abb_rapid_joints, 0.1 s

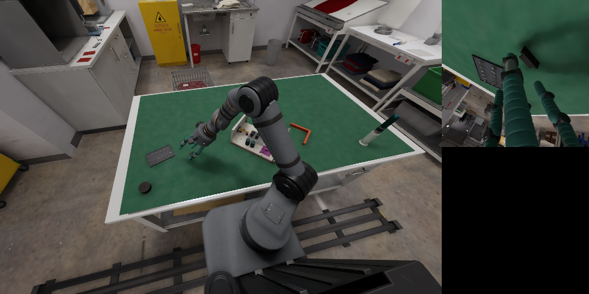R joints 52 -81 39 111 78 31 -43, 510 226 63, 15 60 -78, -21 -76 -62, 71. Torso joints 660. Base. Camera 12 152 726, 58 -13 -80, -22 -98 0
MoveAbsJ [52.2,-81.3,39.0,110.9,78.1,31.1,-42.7], vmax, fine, tool0;
g_MoveTo 70.6;
Set_torso [660.5];
Set_base [0.0,0.0,0.0];

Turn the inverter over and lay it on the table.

MoveAbsJ [33.4,-66.3,33.1,113.9,50.4,25.0,-10.2], vmax, fine, tool0;
Set_torso [663.3];
Set_base [0.0,-0.1,0.0];
